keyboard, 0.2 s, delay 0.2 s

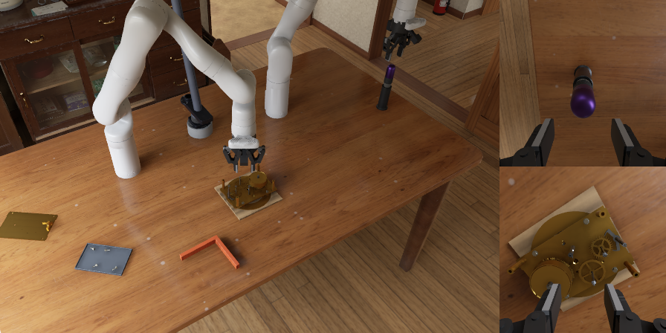R -17 1056 1112, 0 100 -1, -100 0 -1, 43. L 564 937 1623, 0 100 0, -85 0 -53, 55. Camera 1194, 0 69 72, 100 0 0

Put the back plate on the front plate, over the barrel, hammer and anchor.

R> a39 f2 s20 x15
